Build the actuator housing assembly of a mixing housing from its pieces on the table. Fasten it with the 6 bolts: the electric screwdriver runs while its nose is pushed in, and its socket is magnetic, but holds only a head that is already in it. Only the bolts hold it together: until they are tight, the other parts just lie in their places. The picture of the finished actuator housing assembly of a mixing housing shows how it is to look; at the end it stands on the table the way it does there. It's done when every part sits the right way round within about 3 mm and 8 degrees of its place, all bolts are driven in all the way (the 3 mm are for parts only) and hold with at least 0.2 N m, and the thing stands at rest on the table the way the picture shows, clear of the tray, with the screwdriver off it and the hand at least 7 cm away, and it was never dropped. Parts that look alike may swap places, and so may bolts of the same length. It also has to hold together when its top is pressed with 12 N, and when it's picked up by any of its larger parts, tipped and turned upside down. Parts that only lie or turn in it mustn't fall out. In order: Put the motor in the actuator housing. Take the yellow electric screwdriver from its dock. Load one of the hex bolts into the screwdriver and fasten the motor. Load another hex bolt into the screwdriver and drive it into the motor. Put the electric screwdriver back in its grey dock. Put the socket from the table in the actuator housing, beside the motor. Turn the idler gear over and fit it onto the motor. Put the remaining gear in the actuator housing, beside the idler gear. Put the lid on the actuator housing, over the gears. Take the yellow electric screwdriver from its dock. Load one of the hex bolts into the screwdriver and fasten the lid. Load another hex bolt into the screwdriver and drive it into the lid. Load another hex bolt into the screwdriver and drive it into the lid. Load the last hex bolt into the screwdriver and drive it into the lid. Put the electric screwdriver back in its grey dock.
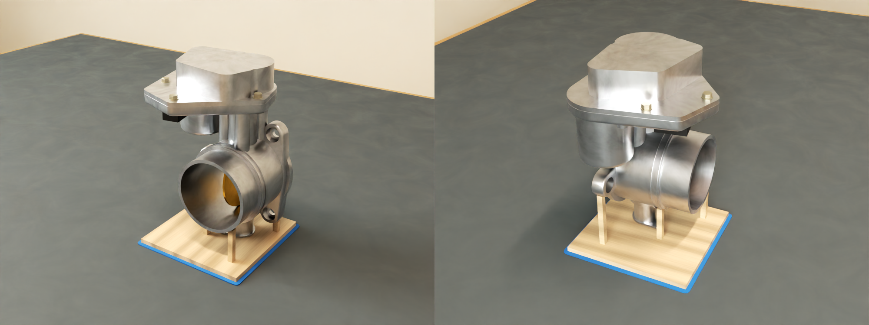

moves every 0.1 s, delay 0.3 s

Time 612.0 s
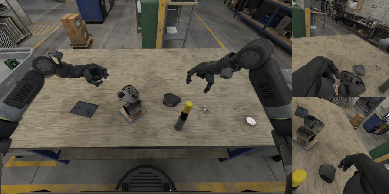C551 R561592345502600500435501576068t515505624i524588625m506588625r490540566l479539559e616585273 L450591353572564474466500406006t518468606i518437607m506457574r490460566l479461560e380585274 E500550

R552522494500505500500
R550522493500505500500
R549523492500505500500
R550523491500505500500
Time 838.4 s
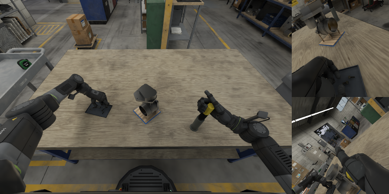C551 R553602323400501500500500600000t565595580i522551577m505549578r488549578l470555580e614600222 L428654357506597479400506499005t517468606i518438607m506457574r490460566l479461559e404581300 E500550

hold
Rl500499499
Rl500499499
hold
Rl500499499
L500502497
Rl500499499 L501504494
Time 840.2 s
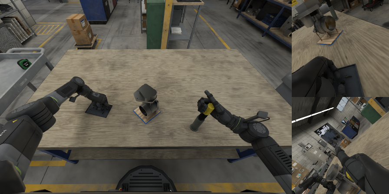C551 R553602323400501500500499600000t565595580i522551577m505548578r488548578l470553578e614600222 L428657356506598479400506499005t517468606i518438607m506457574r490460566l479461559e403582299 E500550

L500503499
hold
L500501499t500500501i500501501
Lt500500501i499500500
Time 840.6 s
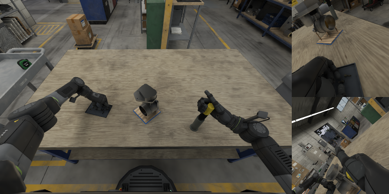C551 R553602323400501500500499600000t565595580i522551577m505548578r488548578l470553578e613600223 L428658356506598479400506499005t518467606i518438607m506457574r490460566l479461559e404583300 E500550

Lt500497500i500503499m500500499r500500499l500500499
Lt500494498i501505497m500500497r500500497l500500497
Li501505498m500500497
Lm500500497r500500497l501500497
Li500502500m500500497r500500497
Lt500499500m500500497l501499498
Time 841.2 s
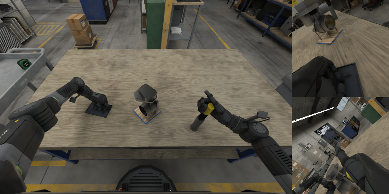C551 R553602323400501500500499600000t565595580i522551577m505548578r488548578l470553578e614600222 L428658356506598479400506499001t518465605i518441607m506457573r490460564l479461558e405583300 E500550

L500500499t500499500i500502500m500500497r500499497l500500498
Lt500498500m500500497l500500498
L500501499t500497500i500502500m500500497r500499497l500500498
Lm500500497
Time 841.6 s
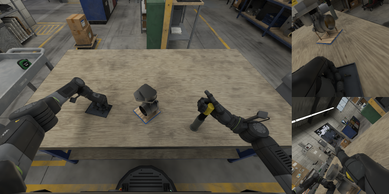C551 R553602323400501500500499600000t565595580i522551577m505548578r488548578l470553578e614600222 L428659356506598479400506499000t518461604i519444606m506457568r490460561l480460554e405583300 E500550

Li501503499m500499498r500499498l500499499
Lm500499498
Lm500499499r500499499l500499499
Lt500497500i500503499r500499499
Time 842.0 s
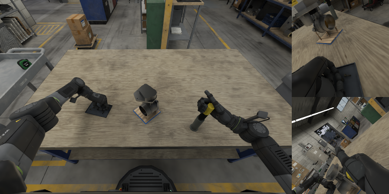C551 R553602323400501500500499600000t565595580i522551577m505548578r488548578l470553578e613600223 L428659356506598479400506499000t518460604i519445606m506456564r490459557l479460552e405583300 E500550

Ll500499499
hold
hold
Li501504498
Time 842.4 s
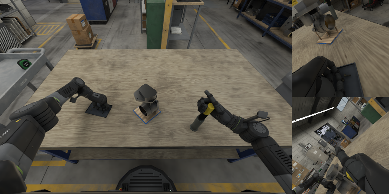C551 R553602323400501500500499600000t565595580i522551577m505548578r488548578l470553578e613600223 L428659356506598479400506499000t518460604i519445607m506455563r490458556l479459551e405583300 E500550

hold
hold
hold
hold
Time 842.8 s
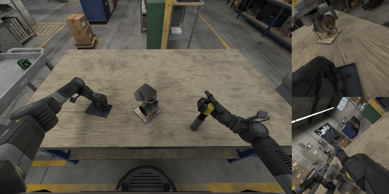C551 R553602323400501500500499600000t565595580i522551577m505548578r488548578l470553578e613600223 L428659356506598479400506499000t518460604i519445607m506455563r490457556l479458551e405583300 E500550

hold
hold
Le516526493
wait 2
Rr500499497l500499499 Lt500497499
hold
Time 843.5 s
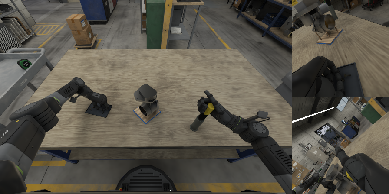C551 R553602323400501500500499600000t565595580i522551577m505548578r488548578l470553578e614600223 L429658356506598480400507501000t518460605i519445607m506455563r490457556l479458551e408587299 E500550

L498501498
hold
hold
Ri500499497
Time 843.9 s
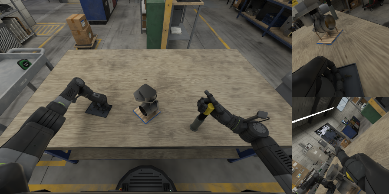C551 R553602323400501500500499600000t565595580i522551577m505548578r488548578l470553578e613600223 L428659356507598479400507499000t518459604i519445607m506455563r490457556l479458551e409589298 E500550

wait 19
Lt501497500
hold
hold
hold
hold
R498495498 L499499499
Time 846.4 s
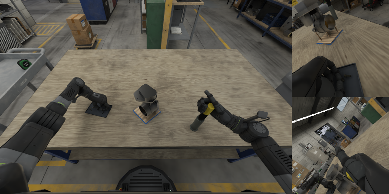C551 R553602323400501500500499600000t565595580i522551577m505548578r488548578l470553578e613600223 L428659356506598479400506499000t518459605i519445607m506455563r490457556l479458551e409589298 E500550

R498486498 L499496499
R498474498 L499492499t501499500i500503499l500500501
R498462499r500499497e517479502 L499488499i500503498m500500502r500500501
R499455500500501500500 L499482499t500498499i500504498r500500502l500501502
R500451501 L501476500t500497498
R498450501e521470508 L504472499498498498500t500496498i501505498r499500500
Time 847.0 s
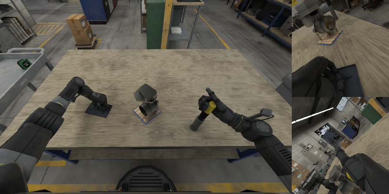C551 R553594323400500500500500600000t565595580i522550577m505548577r488547578l470552578e617596223 L428656356506598479400506499000t519459606i519445607m506455563r490457556l478458551e407589297 E500550

R494450501500499499500 L510471498496495494500m500500499r500500499l500499499
R482457502500497499500e515477520 L517476496493490490500r500500498
R465467505500494500500i500499497 L524483495490485485500
R453477508500492500500 L527490495487483483500m500500499r500499499
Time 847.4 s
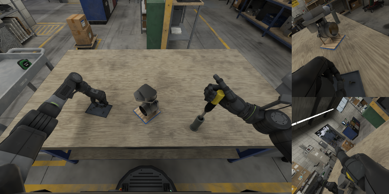C551 R552576324400500500500500600000t565595580i522550577m505548577r488547577l470552578e625585226 L430646355509597477400509496000t518459606i519446607m506455564r490458557l478459552e402589294 E500550

R449482510500492499500e503493551 L526492496486482483500
R449483510500492499500e494503552 L524491496485483483500
R448483510500492499500i500499497 L523490495484483483500
R447482511500492499500m500499496 L522489495484484483500
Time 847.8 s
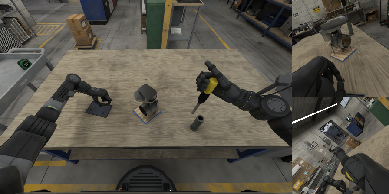C551 R537566326400500491491500600000t565595580i522550577m505548577r488547577l470552578e628580241 L441641354534588468407526473000t518460606i519446607m506455563r490457556l478458551e403594291 E500550

R447482511500492499500l501499499 L520489496483484483500
R446481511500492499500 L518487497483484483500
R446482509500492499500 L516486497483485483500t501495497
R445482508500492498500i500499497r500499497l500499499 L514486497482485483500
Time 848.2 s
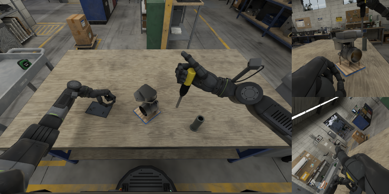C551 R519561329402500481481501598000t565595580i522550576m505547577r488547577l470552577e624582257 L449637352557573461421536451000t518460606i519446607m506455563r490457556l478458551e404599287 E500550

R446482508500492498500 L513486496482486482500t500495497
R447482508500492499500 L511486496482486482500
R446482508500492499500l500499499 L510486496481487482500e501517476
R446482508501492499500 L508486496481487482500
